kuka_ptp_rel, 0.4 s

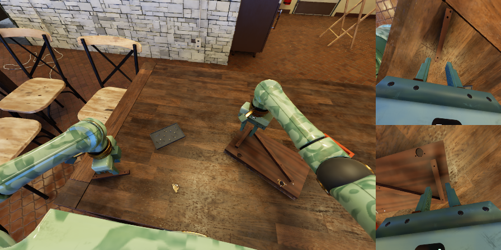R joints 53 15 -43 65 81 -119 101, 551 -174 853, -3 2 -100, 52 86 0, 34. L joints 6 55 -25 124 85 -113 8, 314 314 842, 0 0 -100, 94 33 0, 36. Torso joints 367. Base. Camera 130 12 1396, 60 10 -79, 16 -99 0

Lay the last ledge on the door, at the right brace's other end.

L: PTP_REL {A1 -2.35, A2 -3.36, A3 -0.74, A4 -5.57, A5 -7.40, A6 5.69, A7 -6.51}
